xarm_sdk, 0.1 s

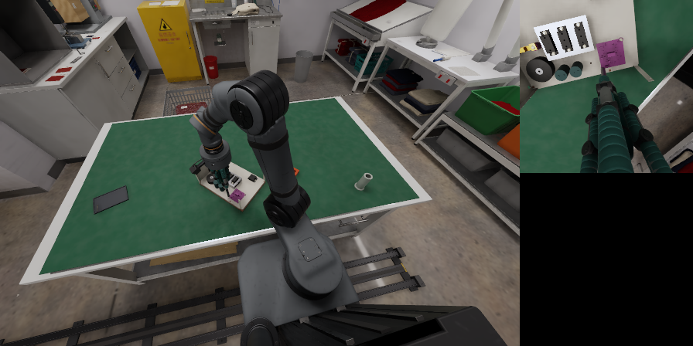R 445 208 157, -1 -1 -100, -28 -96 1, 30. Base. Camera 13 153 766, 58 -13 -80, -22 -98 0
arm.set_servo_cartesian([445.4, 208.5, 157.1, 179.4, 0.4, -16.0])
arm.set_gripper_position(197)
base.move(0.0, 0.0, 0.0)

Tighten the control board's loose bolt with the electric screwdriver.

arm.set_servo_cartesian([445.3, 208.5, 157.1, 179.4, 0.3, -16.0])
arm.set_gripper_position(3)
